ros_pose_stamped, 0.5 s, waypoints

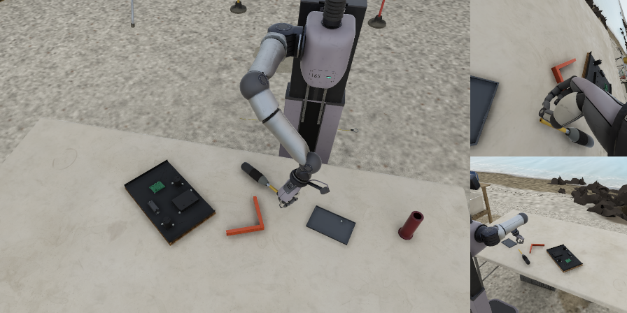R 494 -43 52, -21 14 -97, 61 -76 -24, 0, tips 15 34 90, 16 45 91, 6 36 57, -8 35 51. Base. Camera 1225 -64 1125, -64 -15 -76, -21 98 -1
pose: {position: {x: 0.4942, y: -0.0426, z: 0.0523}, orientation: {x: -0.934, y: -0.332, z: 0.076, w: 0.103}}
gripper: {position: 0.0000}
thumb: {thumb_x: 0.0146, thumb_y: 0.0337, thumb_z: 0.0900}
index: {index_x: 0.0158, index_y: 0.0446, index_z: 0.0910}
middle: {middle_x: 0.0057, middle_y: 0.0364, middle_z: 0.0568}
ring: {ring_x: -0.0082, ring_y: 0.0347, ring_z: 0.0506}
base: {forward: 0.0000, left: 0.0000, turn_left: 0.000}

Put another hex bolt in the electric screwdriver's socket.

pose: {position: {x: 0.4969, y: -0.0505, z: 0.0530}, orientation: {x: -0.881, y: -0.453, z: 0.093, w: 0.099}}
gripper: {position: 0.0004}
thumb: {thumb_x: 0.0147, thumb_y: 0.0356, thumb_z: 0.0890}
index: {index_x: 0.0159, index_y: 0.0437, index_z: 0.0899}
middle: {middle_x: 0.0057, middle_y: 0.0364, middle_z: 0.0570}
ring: {ring_x: -0.0082, ring_y: 0.0347, ring_z: 0.0507}
base: {forward: 0.0000, left: -0.0001, turn_left: 0.000}
